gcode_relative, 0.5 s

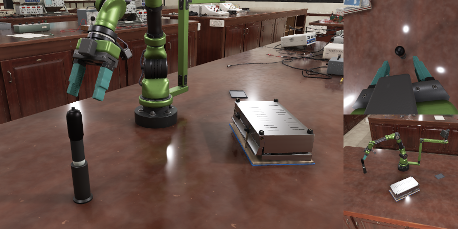R 190 -464 262, 9 -51 -85, -98 -18 0, 66. Camera 789 -906 479, -58 74 -35, 79 62 0

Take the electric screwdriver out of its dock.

G91 G1 X-0.2 Y-3.8 Z-4.1 A-0.3 B0.0 C-0.1 S66.0
